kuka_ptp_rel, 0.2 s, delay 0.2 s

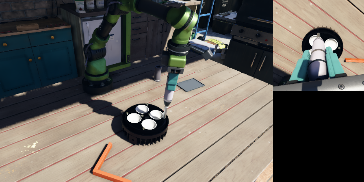R joints -9 33 -7 61 -29 111 102, 483 54 251, -9 5 -99, 70 -71 -10, 32. Camera 861 -393 590, -66 51 -55, 59 80 4

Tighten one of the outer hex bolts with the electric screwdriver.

PTP_REL {A1 -0.61, A2 -1.56, A3 0.00, A4 2.74, A5 0.67, A6 -3.17, A7 1.96}
GRIP(0.3)
